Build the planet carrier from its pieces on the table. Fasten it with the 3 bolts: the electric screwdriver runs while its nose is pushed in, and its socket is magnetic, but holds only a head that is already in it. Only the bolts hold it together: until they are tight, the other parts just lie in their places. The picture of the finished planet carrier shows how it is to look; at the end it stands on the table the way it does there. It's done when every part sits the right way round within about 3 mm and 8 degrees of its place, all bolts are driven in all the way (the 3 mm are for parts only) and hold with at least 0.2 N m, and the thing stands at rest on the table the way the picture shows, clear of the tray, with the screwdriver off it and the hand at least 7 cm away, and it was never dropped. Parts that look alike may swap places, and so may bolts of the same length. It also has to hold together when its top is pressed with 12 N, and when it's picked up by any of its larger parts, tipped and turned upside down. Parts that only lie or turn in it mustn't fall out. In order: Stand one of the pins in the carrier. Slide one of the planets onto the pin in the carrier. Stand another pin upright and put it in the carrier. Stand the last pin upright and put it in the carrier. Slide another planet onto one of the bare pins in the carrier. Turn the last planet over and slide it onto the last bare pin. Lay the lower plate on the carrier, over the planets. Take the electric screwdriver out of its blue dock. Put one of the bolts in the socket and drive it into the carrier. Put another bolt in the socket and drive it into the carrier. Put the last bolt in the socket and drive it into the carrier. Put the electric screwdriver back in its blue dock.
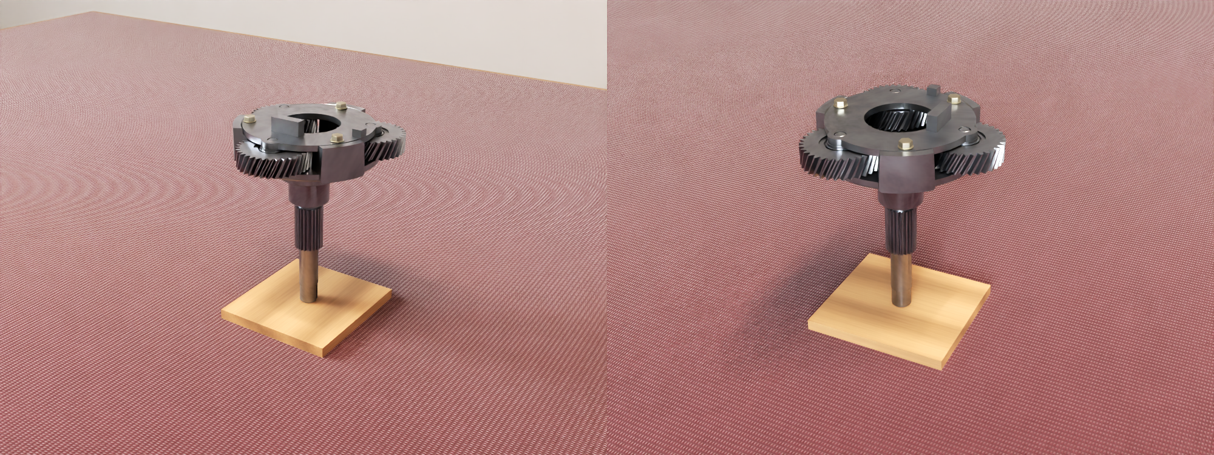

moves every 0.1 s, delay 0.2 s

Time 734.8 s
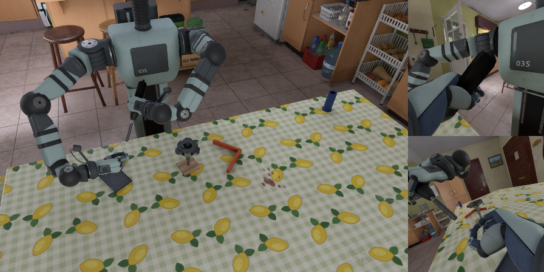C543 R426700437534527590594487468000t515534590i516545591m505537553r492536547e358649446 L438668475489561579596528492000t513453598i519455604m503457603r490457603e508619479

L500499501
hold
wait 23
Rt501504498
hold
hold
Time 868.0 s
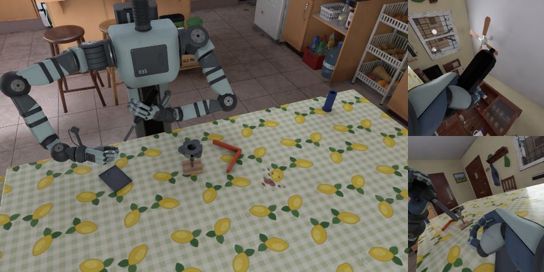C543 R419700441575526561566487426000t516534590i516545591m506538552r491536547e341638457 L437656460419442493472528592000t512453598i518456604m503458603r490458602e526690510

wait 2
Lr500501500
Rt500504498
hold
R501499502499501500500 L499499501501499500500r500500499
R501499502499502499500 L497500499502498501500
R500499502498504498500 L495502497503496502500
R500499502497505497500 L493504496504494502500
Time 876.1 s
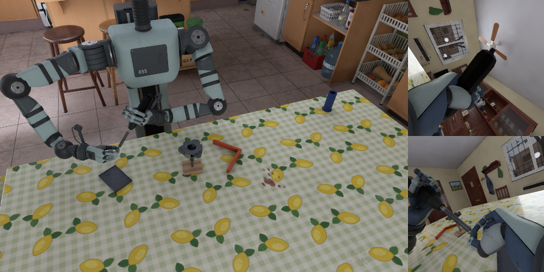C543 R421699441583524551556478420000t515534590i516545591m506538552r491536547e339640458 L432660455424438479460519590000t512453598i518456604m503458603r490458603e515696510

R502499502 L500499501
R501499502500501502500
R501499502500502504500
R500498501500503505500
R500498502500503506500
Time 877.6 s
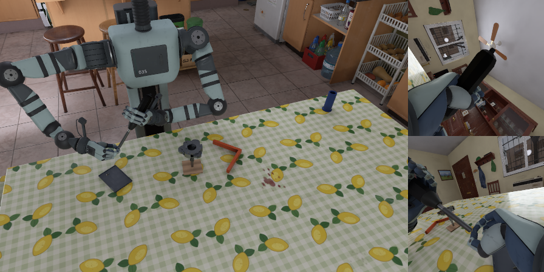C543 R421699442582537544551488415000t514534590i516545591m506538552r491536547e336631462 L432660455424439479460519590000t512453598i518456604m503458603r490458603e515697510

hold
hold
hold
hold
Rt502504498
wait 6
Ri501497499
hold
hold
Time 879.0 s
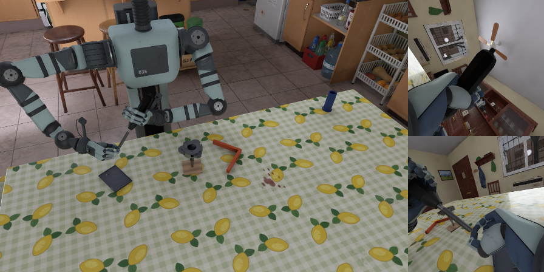C543 R421699442582537544552488415000t514534590i516545591m506538552r491536547e336631462 L432660455424439479460519590000t512453598i518456604m503458603r490458603e515697510

Ri500496498
Rt501505497
hold
hold
hold
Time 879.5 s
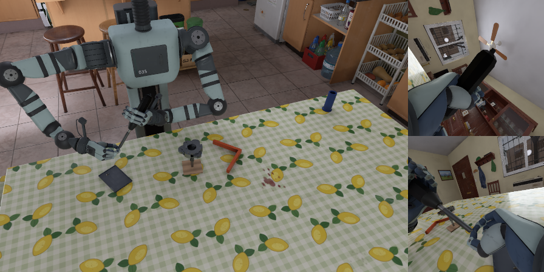C543 R421699442582537544552488415000t515534590i516545591m506538552r491536547e336631462 L432660455424438479460519590000t512453598i518456604m503458603r490458603e515697510

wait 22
R500499501500500501500
R500499501501498503500 L500498503498503498500
R500499501503495505500 L500498504496506497500
R500499501505494506500 L500499504496507496500
R500499501505494506500i501497499 L500500503496507496500
R500498501505494506500 L499499504495507496500
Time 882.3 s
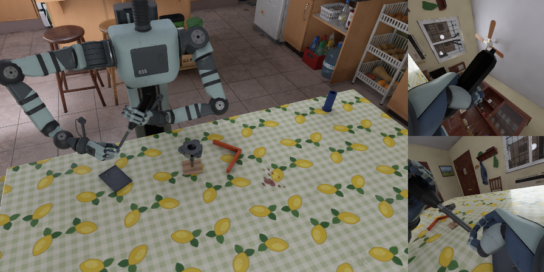C543 R421699442577540550557494418000t516534590i516545591m506538552r491536547e338627460 L432660456421440487467524591000t512453598i518456604m503458603r490458603e518694509

R500498501504494505500 L499499504495507496500
R501498501502496504500 L500499503497505497500
R501499502500500503500 L501499502499501499500
R501499502497504500500 L501498500502496502500
R500499502494508496500 L501497499505492504500
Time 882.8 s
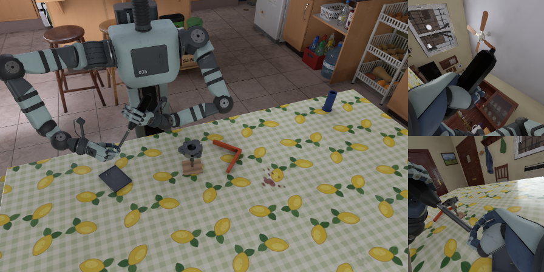C543 R420699442569543558562504422000t515534590i517545591m506538552r491536547e342622458 L431661457417444498477531592000t512453598i518456604m503458603r490458603e521691507

R499499502493510494500 L501497498507490505500
R499499502492511495500 L501497498508490505500
R500499503492511495500 L501497497508490505500
R501499503492511495500 L502497497508489505500
R501500503493510494500 L502498498507489505500
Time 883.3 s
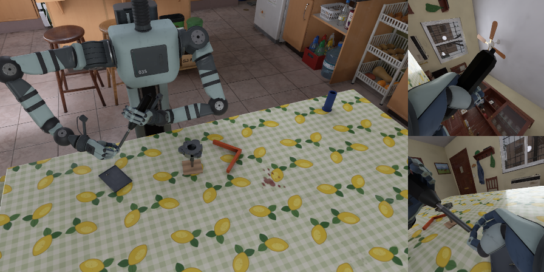C543 R420699442582543539548489413000t515534590i516545592m506538552r491536547e335628463 L432660455425438477459517590000t512453598i518456604m503458603r490458603e514697510

R500499503493510495500 L502499498507490505500
R499499502495507497500i500496497 L501499499505493503500e485507509
R500499501498502499500 L501498501502498501500
R501499501502497501500 L501499502498503499500
R502499500504493503500 L500500502495506497500
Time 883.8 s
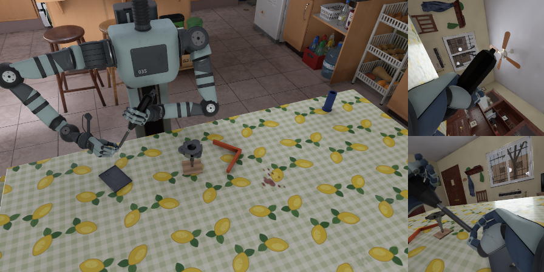C543 R420699442589539523534477409000t516534590i516545592m506538552r491536547e331635467 L433660453433436461446505584000t512453598i518456604m503458603r490458603e506701514

R501499500504494503500 L500499502496505497500
L500499502
hold
hold
hold
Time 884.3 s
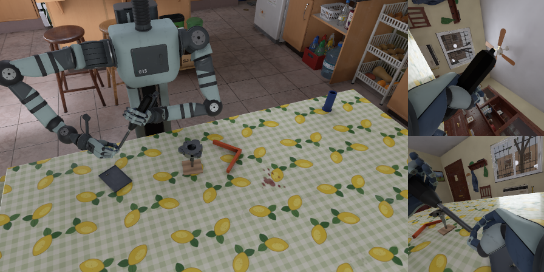C543 R421699442586541531541483410000t515534590i516545592m506538552r491536547e333632465 L433660453429437468452511587000t512453598i518456604m503458603r490458603e510699512

hold
R501499501
hold
hold
hold
hold
hold
Rt500504498
hold
hold
Lr499500500
hold
hold
Ri501495497
hold
Lr501501500
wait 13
Lr500502499
hold
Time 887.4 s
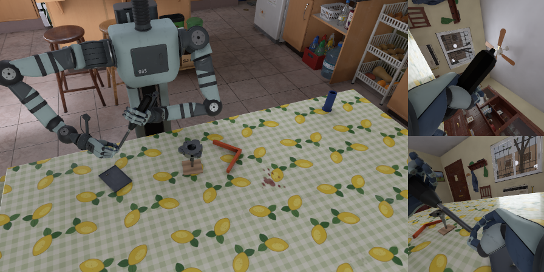C543 R421699442586541531541483410000t515534590i516545592m506538552r491536547e333632465 L433660453429437468452511587000t512453598i518456604m503458603r489458603e510699512

hold
hold
Lr500501500
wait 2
Rt500503499
Lr500501500
hold
Rt500504498
hold
Lr500501499
hold
Rt500502499i501497498
R500500501t500501500i500499500
Rt500499500i500501500 Lr501501500
R499500501
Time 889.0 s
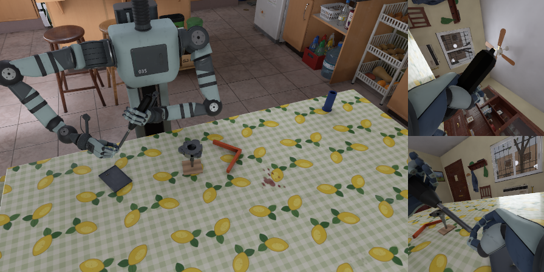C543 R421699442586541531541483410000t515534590i516545591m506538552r491536547e333632465 L433660453429437468452510587000t512453598i518456604m503458603r489458602e510699512

Rt500498500i500502500
Rt500498500
Rt500495500i499505500m500499502r500499502
Rt500493500i499507500m500499506r500499504
Rm500498506r501498505
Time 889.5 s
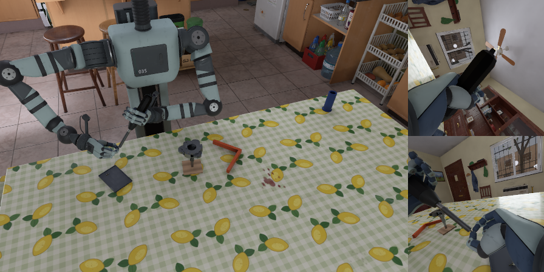C543 R420699442586541531541483410000t515531590i516547591m506538553r491536548e333632465 L433660453429437468452510587000t512453598i518456604m503458603r490458603e510699512

Rm500499506r501499505
Rm500500505r500499504
Ri500501500
Rr500500502
hold
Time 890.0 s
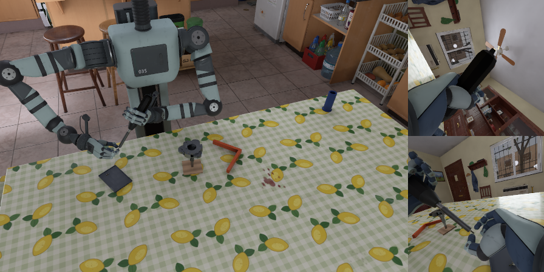C543 R420699442586541531541483410007t515525590i515554591m506536562r491534555e333632465 L433660453429437468452510587000t512453598i518456604m503458603r490458603e510699512

hold
hold
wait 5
R499498501
R496497500
R492496498
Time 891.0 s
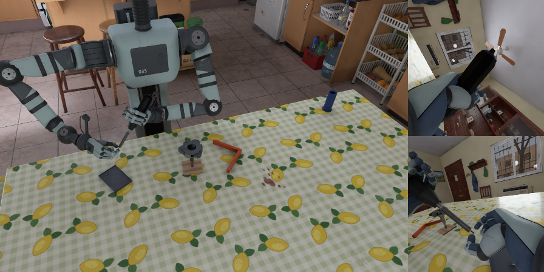C543 R420699441586541531541483410008t515525590i515554592m506536562r492534555e333632465 L433660453429437468452510587000t512453598i518456604m503458603r490458603e510699512

R489494497
R489494498
R492495499
R495497500
hold
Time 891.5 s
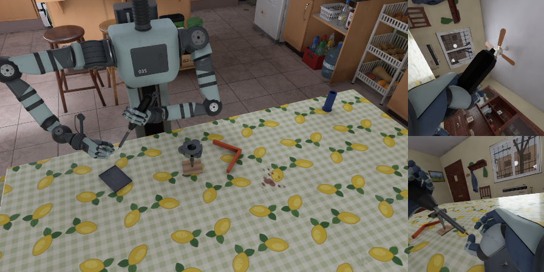C543 R415697440586541531541483410008t515525590i515554592m506536562r492534555e332628467 L433660453429437468452511587000t512453598i518456604m503458603r490458603e510699512

hold
Lr500502499
hold
hold
Lr500501500
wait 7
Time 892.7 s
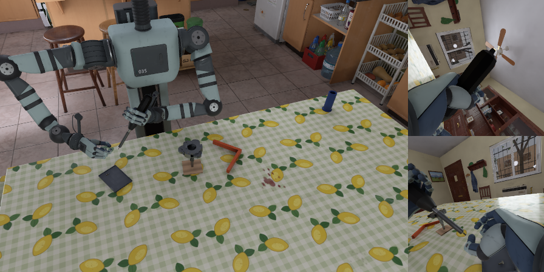C543 R414697440586541531541483410008t515525590i515554592m506536562r492534555e332628467 L433660453429437468452510587000t512453598i518456604m503458603r489458603e510699512

hold
hold
hold
hold
hold
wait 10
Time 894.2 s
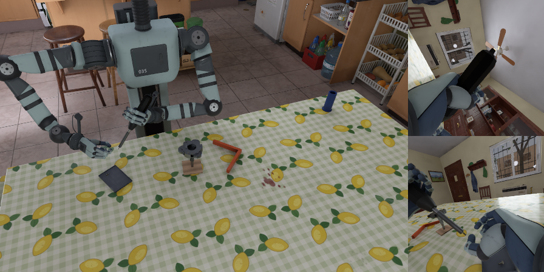C543 R414697440586541531541483410008t515525590i515554592m506536562r492534555e332628467 L433660453429437468452510587000t512453598i518456604m503458603r489458603e510699512

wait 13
Lr500501499
hold
hold
Lr500501500
hold
hold
hold
hold
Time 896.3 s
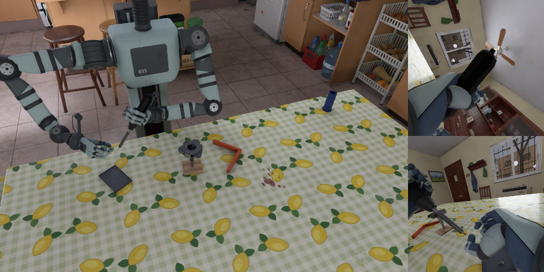C543 R414697440586541531541483410008t515525590i515554592m506536562r492534555e332628467 L433660453429437468452510587000t512453598i518456604m503458603r489458602e510699512

hold
hold
hold
hold
hold
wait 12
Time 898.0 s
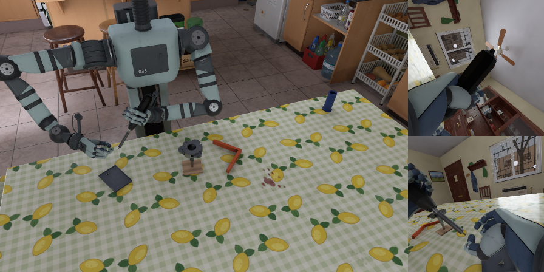C543 R414697440586541531541483410008t515525590i515554592m506536562r492534555e332628467 L433660453429437468452510587000t512453598i518456604m503458603r489458602e510699512

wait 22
R501499501 Lt509494497i498509496
R502498497500500502500 L504497500500502498500t510485491i498515493m501504498r501503499
R503498492500500504500 L509494499499503496500t510482487i498517491m501505497
R509496484500499507500 L518491496498506493500t511482487
R514495475501498510500 L526488493497509490500r500501499
